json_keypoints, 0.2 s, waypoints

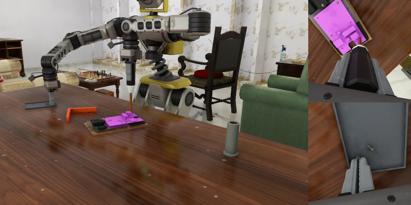R 469 -297 775, 0 0 -100, -34 -94 0, 2. L 339 138 953, 0 0 -100, -92 -39 0, 34. Base. Camera 1193 1008 1194, -73 -63 -28, -66 75 2
{"right": {"points": [469.0, -297.4, 895.1, 472.4, -286.8, 775.1, 464.8, -307.7, 775.1]}, "left": {"points": [339.2, 138.3, 1073.3, 314.2, 127.1, 953.4, 364.0, 148.4, 953.2]}, "base": [0.0, 0.0, 0.000]}

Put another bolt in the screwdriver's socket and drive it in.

{"right": {"points": [469.4, -297.2, 895.8, 472.4, -287.8, 775.8, 465.6, -306.6, 775.8]}, "left": {"points": [338.4, 137.6, 1074.5, 328.7, 133.7, 954.5, 348.1, 142.1, 954.5]}, "base": [0.5, 0.0, 0.000]}
